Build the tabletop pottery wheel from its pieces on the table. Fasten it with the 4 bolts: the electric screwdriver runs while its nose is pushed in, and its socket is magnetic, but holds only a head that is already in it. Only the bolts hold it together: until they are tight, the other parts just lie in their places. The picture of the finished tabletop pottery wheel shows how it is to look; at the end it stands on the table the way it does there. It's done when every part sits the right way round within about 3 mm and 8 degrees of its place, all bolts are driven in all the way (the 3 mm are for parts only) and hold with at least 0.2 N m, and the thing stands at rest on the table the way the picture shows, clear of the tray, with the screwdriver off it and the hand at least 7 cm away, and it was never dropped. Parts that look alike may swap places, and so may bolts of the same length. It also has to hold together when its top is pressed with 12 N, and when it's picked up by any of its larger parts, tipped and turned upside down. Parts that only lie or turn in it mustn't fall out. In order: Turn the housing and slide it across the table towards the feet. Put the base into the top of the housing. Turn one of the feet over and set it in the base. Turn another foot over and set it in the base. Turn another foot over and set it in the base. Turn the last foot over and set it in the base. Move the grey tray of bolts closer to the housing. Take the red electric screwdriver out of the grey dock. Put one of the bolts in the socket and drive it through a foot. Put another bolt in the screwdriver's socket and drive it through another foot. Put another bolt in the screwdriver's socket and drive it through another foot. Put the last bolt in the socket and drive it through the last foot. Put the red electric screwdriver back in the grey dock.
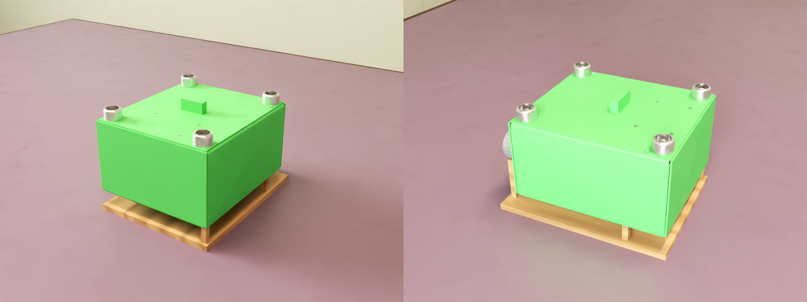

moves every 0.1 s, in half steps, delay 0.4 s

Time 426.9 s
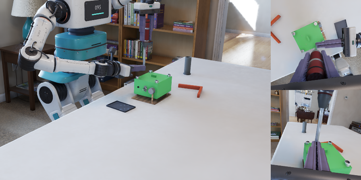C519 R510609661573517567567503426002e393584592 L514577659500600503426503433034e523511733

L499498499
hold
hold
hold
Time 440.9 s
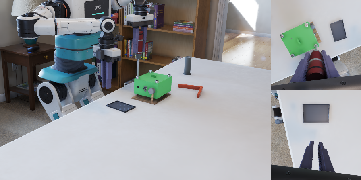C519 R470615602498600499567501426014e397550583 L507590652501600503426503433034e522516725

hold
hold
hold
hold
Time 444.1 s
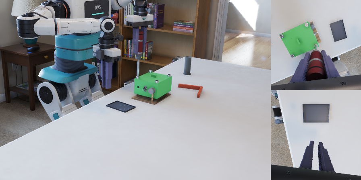C519 R470615602498600499567501426014e397550583 L507590652501600503426503433034e522517725

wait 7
L500506503
hold
L501506501
hold
L500508500
hold
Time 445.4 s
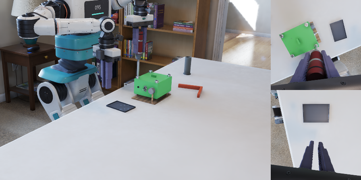C519 R470615602498600499567501426014e397550583 L507590652501600503426502433034e522517725

L500508500
hold
hold
hold
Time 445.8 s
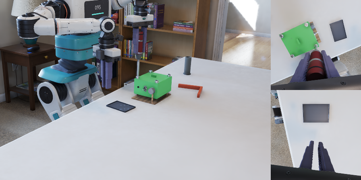C519 R470615602498600499567501426014e397550583 L507590652501600503426502433034e522517725

hold
hold
hold
hold
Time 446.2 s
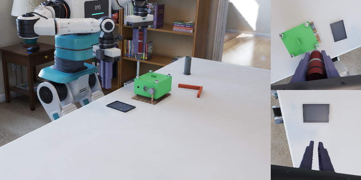C519 R470615602498600499567501426014e397550583 L507591652501600503427502432034e522517725

hold
hold
hold
hold
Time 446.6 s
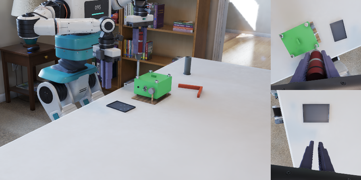C519 R470615602498600499567501426014e397550583 L507591652501600503426502433034e522517725

hold
hold
hold
hold
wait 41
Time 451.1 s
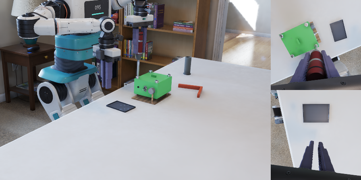C519 R470615602498600499567501426014e397550583 L507591652501600503426502433034e522517725

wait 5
L500506500
L500504500
L500498500
L501492501
L500486503
L501474501
L501468501
L508470512500496500500
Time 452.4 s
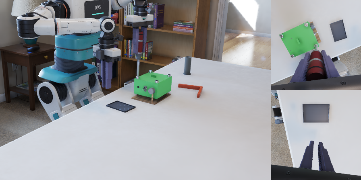C519 R470615602498600499567501426014e397550583 L507590652501600503426503433034e522517725

L519474526500494500500
L533482543500490500500
L544490558500486500500e524490560
L553496573501484501500
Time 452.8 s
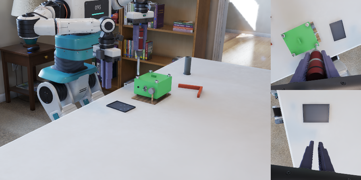C519 R470615602498600499567501426014e397550583 L507586652500600503426502433034e521515726

L559498582501484501500
L557500583501482499500e522498584
L555500583501482499500
L554496586501484501500
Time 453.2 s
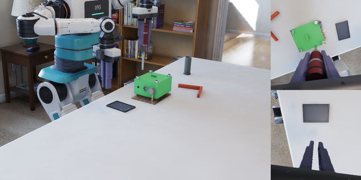C519 R470615602498600499567501426014e397550583 L514582661501600503431502427034e525513736

L554496589501482501500e506508588
L555500583501482499500
L552500578501484499500
L555498578503484500500e496512568
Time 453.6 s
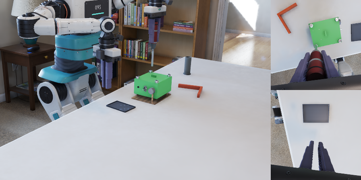C519 R470615602498600500567501426014e397550583 L529582682500600502443502418034e532514760

L558496578501482501500
L556496576500482500500
L556496576501482499500
L558496578501482499500e486512555
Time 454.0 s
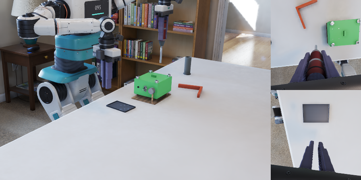C519 R470615602498600500567501426014e397550583 L539582699500600503453502412034e532516774

L559496582501482499500
L559498585501482499500
L556500585501484501500
L556498582500484500500
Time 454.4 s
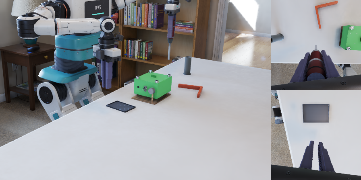C519 R470615602498600499567501426014e397550583 L554582719499600503467502406034e529521791

L557496581501482499500e485510531
L558496578501482499500
L556496576501482499500
L551500568501484499500
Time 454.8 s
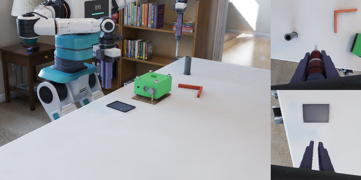C519 R470615602498600499567501426014e397550583 L565582736498600503478502402034e527524799

L544500558501488499500
L530498540501492499500
L518498524501494499500
L507498510
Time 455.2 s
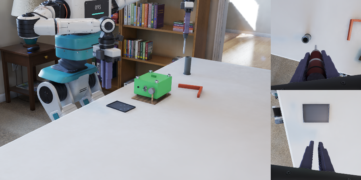C519 R470615602498600499567501426014e397550583 L579582756498600502494502400034e524528805

L501498501
hold
hold
hold
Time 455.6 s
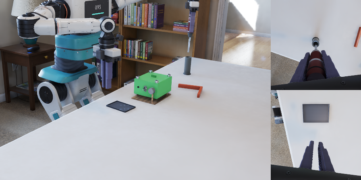C519 R470615602498600499567501426014e397550583 L585582764498600503500503400034e524528806

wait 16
L500502500
L500508500
L499516501
L499526501
L499538501e496508507
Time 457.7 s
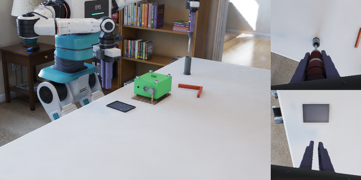C519 R470615602498600499567501426014e397550583 L585582764498600503500503400034e524528806

L500548500
L499556499
L499560499
L499558499
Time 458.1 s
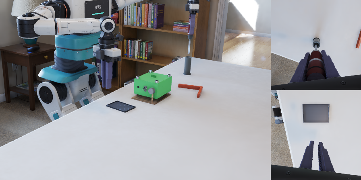C519 R470615602498600499567501426014e397550583 L585587764498600503500503400034e524530807

L499552499
L499542499
L500534497
L500524500
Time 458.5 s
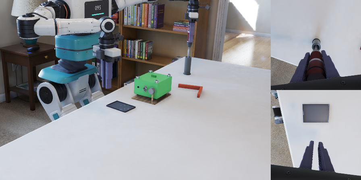C519 R470615602498600499567501426014e397551583 L585599764498600503500503400034e524533808

L499516501
L499510501
L500508500
L500506500
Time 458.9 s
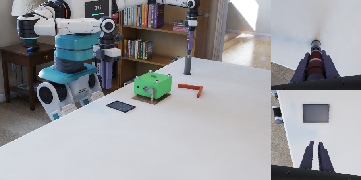C519 R470615602498600499567501426014e397551583 L585609763498600503500503400034e524536808

L500504500
L499504499
L499506499e500494500
L500504500
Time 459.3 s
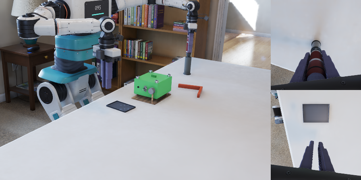C519 R470615602498600499567501426014e397551583 L585613764498600503500503400034e524538808

L500502500
L500502500
hold
hold
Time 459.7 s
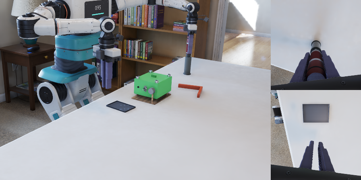C519 R470615602498600499567501426014e397550583 L585615763498600503500503400034e524537808

R500500500
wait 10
L500500500499500501522
L500502500
L500502500500500500500
hold
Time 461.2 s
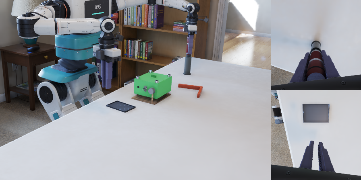C519 R470615602498600499567501426014e397550583 L585615763499600503500503400034e524537808

hold
hold
hold
L500494500
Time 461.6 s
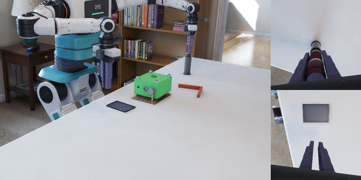C519 R470615602498600499567501426014e397550583 L585615763498600503500503400048e525537808

L500486500
L500470500
L500452500
L499438499
L499430499
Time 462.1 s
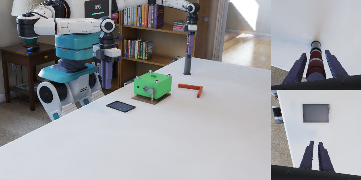C519 R470615602498600499567501426014e397550583 L585614763498600503500503400056e524537808

L500424497
L501424499
L501430499e500472489
L500442500
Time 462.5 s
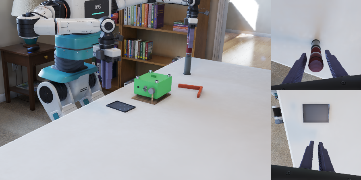C519 R470615602498600499567501426014e397550583 L585601763498600502500502400056e524534808

L499456501
L499470501
L501482501
hold
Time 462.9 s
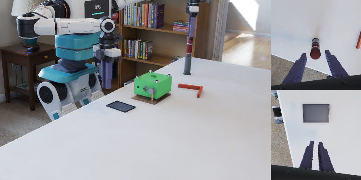C519 R470615602498600499567501426014e397550583 L585587763499600502500502400056e524530807

hold
hold
hold
hold
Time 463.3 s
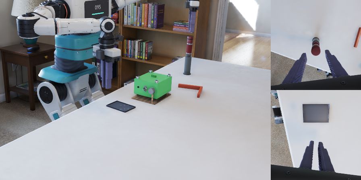C519 R470615602498600499567501426014e397550583 L585581763498600502500502400056e524528806

hold
hold
hold
hold
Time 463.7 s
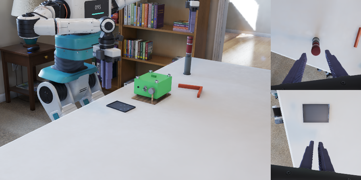C519 R470615602498600499567501426014e397550583 L585581763498600503500503400056e524528806

hold
hold
hold
hold
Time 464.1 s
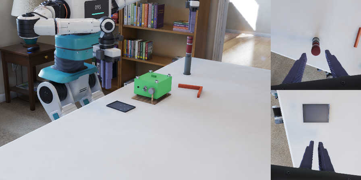C519 R470615602498600499567501426014e397550583 L585581763498600503500503400056e524528806

done
